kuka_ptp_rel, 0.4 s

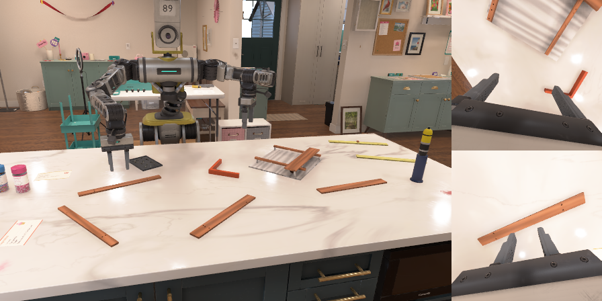R joints 75 21 -73 44 -108 88 13, 601 -225 77, 0 0 -100, 15 -99 0, 45. L joints 71 70 -65 111 -94 98 -81, 400 331 172, 0 0 -100, 86 -50 0, 110. Torso joints 379. Base. Camera 1789 -96 559, -92 21 -34, 22 98 2

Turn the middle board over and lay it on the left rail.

R: PTP_REL {A1 -1.03, A2 -1.81, A3 1.36, A4 -5.53, A5 -1.38, A6 -1.71, A7 29.82}
